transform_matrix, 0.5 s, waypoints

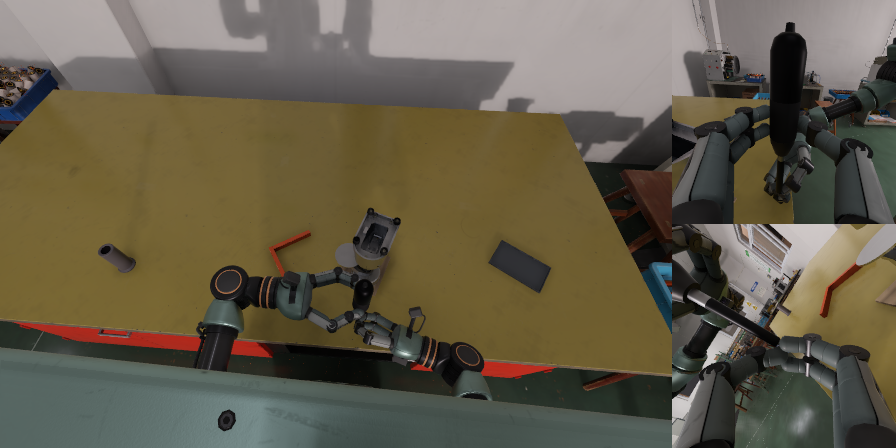R 301 -18 117, 30 95 -3, 58 -20 -79, 0, tips 0 -5 128, 12 4 130, -12 4 130. L 303 -15 253, 0 -100 -1, -100 0 0, 26, tips 0 22 145, 12 -21 146, -12 -22 146. Base. Camera 120 6 799, 54 5 -84, 10 -100 0
right matrix: 0.763 0.575 0.296 0.301 -0.219 -0.201 0.955 -0.018 0.609 -0.793 -0.027 0.117; gripper: 0.000; thumb: 0.000 -0.005 0.128; index: 0.012 0.004 0.130; middle: -0.012 0.004 0.130
left matrix: 0.003 -1.000 -0.004 0.303 -0.011 0.004 -1.000 -0.015 1.000 0.003 -0.011 0.253; gripper: 0.026; thumb: 0.000 0.022 0.145; index: 0.012 -0.021 0.146; middle: -0.012 -0.022 0.146
base: 0.000 0.000 0.000

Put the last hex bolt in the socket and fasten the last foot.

right matrix: 0.760 0.579 0.296 0.302 -0.218 -0.203 0.955 -0.018 0.613 -0.790 -0.028 0.112; thumb: 0.000 -0.009 0.129; index: 0.012 0.008 0.130; middle: -0.012 0.008 0.129
left matrix: -0.001 -1.000 -0.005 0.304 0.002 0.005 -1.000 -0.016 1.000 -0.001 0.002 0.253; gripper: 0.012; thumb: 0.000 -0.001 0.135; index: 0.012 -0.002 0.138; middle: -0.012 -0.005 0.141
